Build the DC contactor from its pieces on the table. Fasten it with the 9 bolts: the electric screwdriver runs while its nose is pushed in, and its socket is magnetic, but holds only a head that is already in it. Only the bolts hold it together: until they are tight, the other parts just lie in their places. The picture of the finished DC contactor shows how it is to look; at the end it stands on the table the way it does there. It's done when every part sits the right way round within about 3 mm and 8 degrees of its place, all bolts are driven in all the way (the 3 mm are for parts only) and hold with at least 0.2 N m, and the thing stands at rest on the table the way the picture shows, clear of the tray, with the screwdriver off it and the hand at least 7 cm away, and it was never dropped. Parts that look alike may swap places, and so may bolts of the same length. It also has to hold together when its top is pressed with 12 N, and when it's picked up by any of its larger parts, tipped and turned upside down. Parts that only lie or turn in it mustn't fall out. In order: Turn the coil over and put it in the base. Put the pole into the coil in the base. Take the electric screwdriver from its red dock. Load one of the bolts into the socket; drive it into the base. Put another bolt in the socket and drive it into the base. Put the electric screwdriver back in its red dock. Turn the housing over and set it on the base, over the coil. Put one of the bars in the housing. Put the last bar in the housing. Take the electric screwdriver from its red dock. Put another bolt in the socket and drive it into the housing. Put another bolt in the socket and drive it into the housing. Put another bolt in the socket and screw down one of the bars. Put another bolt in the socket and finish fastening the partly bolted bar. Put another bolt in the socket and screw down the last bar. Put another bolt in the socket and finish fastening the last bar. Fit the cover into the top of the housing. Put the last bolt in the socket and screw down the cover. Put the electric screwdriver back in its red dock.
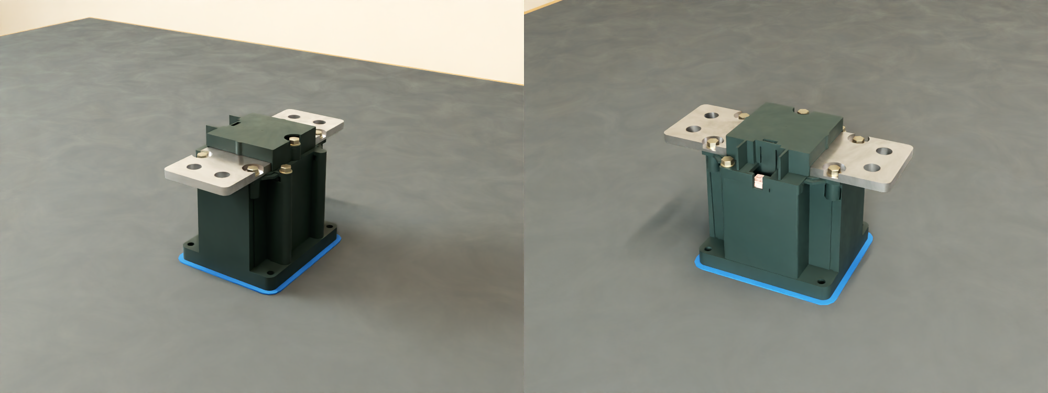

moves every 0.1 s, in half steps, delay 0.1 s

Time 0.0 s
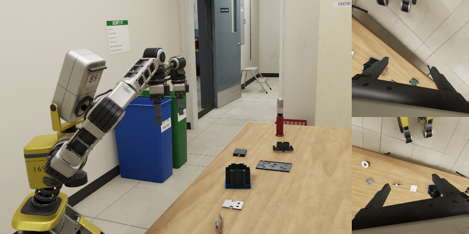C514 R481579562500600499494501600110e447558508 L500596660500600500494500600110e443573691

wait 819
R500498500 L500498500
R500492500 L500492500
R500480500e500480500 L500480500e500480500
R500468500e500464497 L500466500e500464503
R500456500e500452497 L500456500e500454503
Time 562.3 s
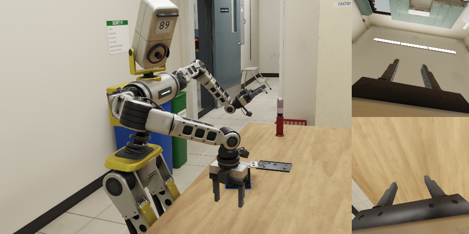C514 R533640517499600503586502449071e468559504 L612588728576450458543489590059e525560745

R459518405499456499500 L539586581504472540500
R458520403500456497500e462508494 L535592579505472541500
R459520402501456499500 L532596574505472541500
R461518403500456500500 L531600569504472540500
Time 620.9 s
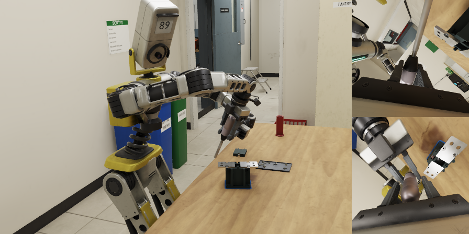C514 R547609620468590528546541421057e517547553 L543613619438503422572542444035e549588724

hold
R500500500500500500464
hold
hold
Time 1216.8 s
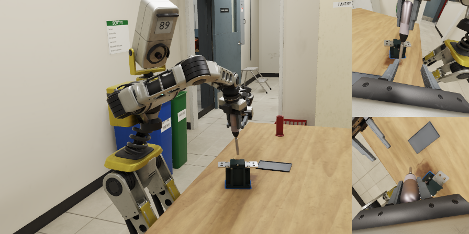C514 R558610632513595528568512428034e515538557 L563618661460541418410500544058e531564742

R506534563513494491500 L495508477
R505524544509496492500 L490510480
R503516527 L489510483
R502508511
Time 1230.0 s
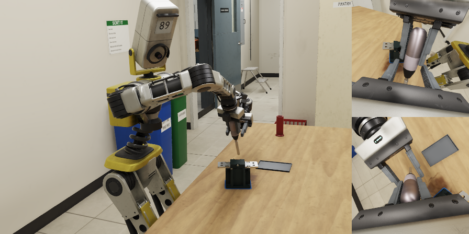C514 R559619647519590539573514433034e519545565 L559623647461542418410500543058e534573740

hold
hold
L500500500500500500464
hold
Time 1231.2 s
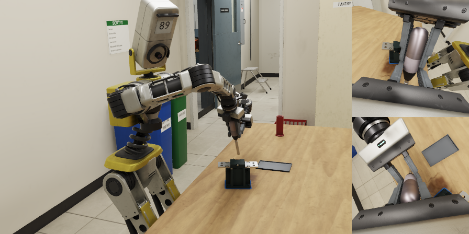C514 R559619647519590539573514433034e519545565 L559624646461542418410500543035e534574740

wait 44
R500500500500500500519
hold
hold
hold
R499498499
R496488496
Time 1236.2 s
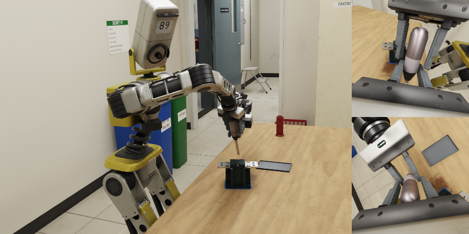C514 R560619647519590539573514433053e519545565 L559624646461542418410500543035e534574740

R493478490
R491464484
R490454480 L501496501
R488450478 L504488507
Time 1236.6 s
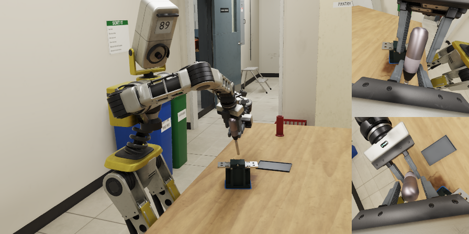C514 R558614645519590539573514433053e518542562 L559624646461542418410500543035e534574740

R487450477 L512478516499498499500
R486448475 L531472537500490497500
R486448470 L550468560500480497500
R478450452 L563470575502466496500
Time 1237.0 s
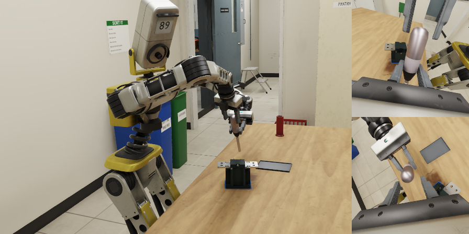C514 R556603640519590539573514433053e514536556 L562620650464543417408501540035e533570741

R470450435e458470436 L569474578502456493500e463420512
R462452423 L573476580502450493500
R461456419 L573476583499450493500
R460462415 L573478585496450493500
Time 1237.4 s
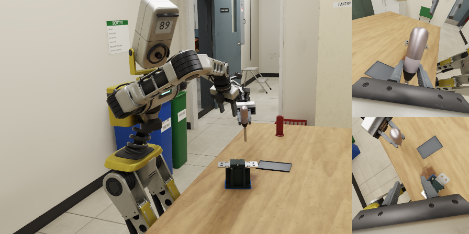C514 R550592627519590539573514433053e505531543 L576615666492544411401505511035e525553744

R457466412 L573480585496448493500
R457466412 L574480587496448493500
R459468410 L572480588493450493500
R459470413e423510440 L574480590492450491500
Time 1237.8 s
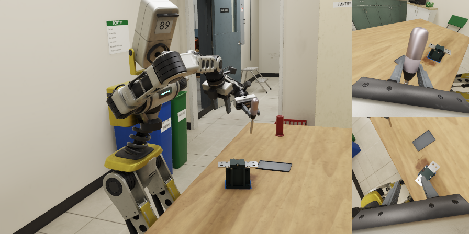C514 R541584609519590539573514433053e492530527 L592610685529542414404510473035e518546745

R460472417 L574480590491450490500
R467476428 L572478591489450491500
R474482442 L572478591488450490500
R481488461 L572480591486450488500
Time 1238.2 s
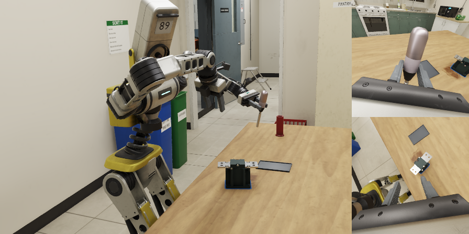C514 R533578591519590539573514433053e476533515 L608606705561533428421513440035e514548746

R487492477 L571480592486450488500
R495496488 L569480594485452487500
L569482594484454485500
L569482597482454484500
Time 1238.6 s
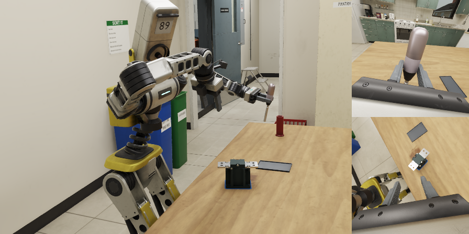C514 R530576586519590539573514433053e470535512 L622602726585521452450511414035e513554748

L568482595482454484500
L565480592485458484500
L561482585487466485500
L551486570492478488500
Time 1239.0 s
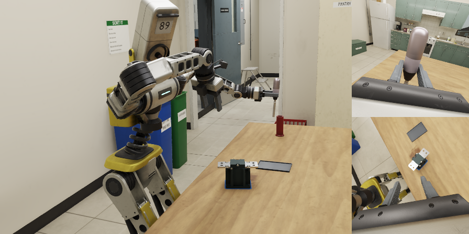C514 R530576586519590539573514433053e471535512 L637599746598506481481504402035e519562747

L539494551496488493500
L524510529
L514528512
L506550503500500500500
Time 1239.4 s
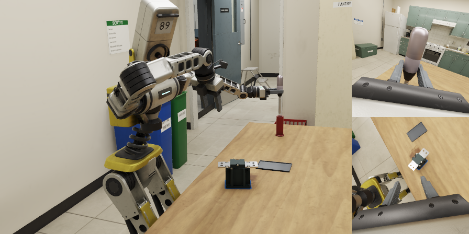C514 R530576586519590539573514433053e471535512 L645599759600500492492500400035e528567744

L500566500
L500570497
L501564499
L501546499
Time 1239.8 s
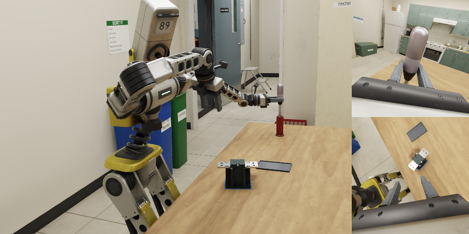C514 R530576586519590539573514433053e471535512 L645612759600500492492500400035e535572740

L500528500
L499512499
L499502499
hold
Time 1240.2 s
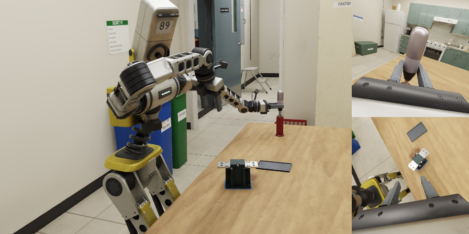C514 R530576586519590539573514433053e471535512 L646619759600500492492500400035e538577737

hold
L500498500
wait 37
L500500500
L500508500
L499520499
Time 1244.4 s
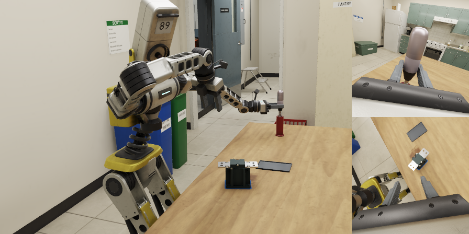C514 R530576586519590539573514433053e471535512 L646619759600500492492500400035e538577737

L500526500
L500528500
L500526500
L499524499
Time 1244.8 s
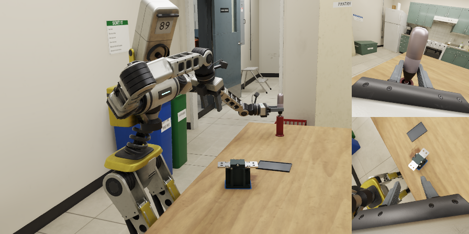C514 R530576586519590539573514433053e471535512 L646624759600500492492500400035e541581734

L500520500
L499516501
L500508500
hold
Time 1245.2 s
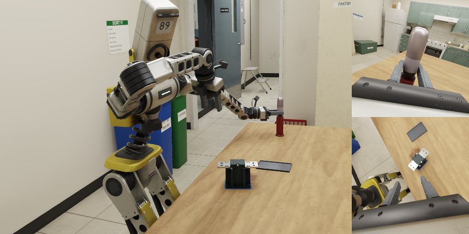C514 R530576586519590539573514433053e471535512 L645629759600500492492500400035e542586731

hold
hold
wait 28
L499500499500500500524
hold
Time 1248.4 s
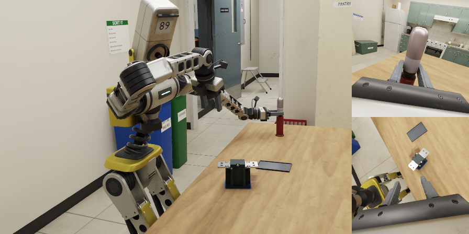C514 R530576586519590539573514433053e471535512 L646629759600500492492500400037e542587731

L499500501
hold
L497502500
L487502501
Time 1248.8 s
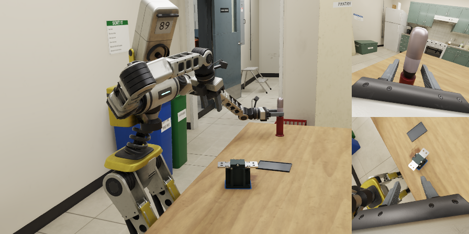C514 R530576586519590539573514433053e471535512 L645630759600500492492500400059e542586731

L473500503
L454500506
L439500507
L435498505
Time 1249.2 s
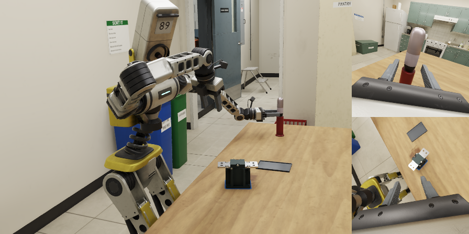C514 R530576586519590539573514433053e471535512 L638630760600500492492500400059e539582735

L443498503
L462500502
L477502502
L490500501
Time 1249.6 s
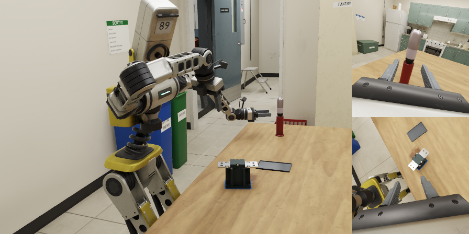C514 R530576586519590539573514433053e471535512 L627630760600500492492500400059e533575741

hold
hold
hold
hold
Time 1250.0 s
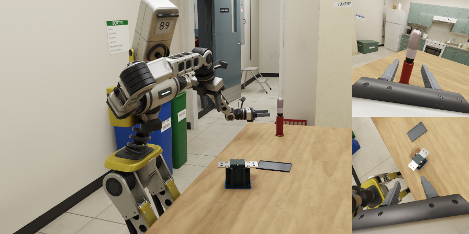C514 R530576586519590539573514433053e471535512 L627630761600500492492500400059e532574741

hold
hold
hold
hold
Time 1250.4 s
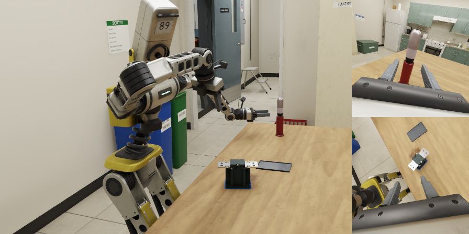C514 R530576586519590539573514433053e471535512 L627630761600500492492500400059e532574741

done
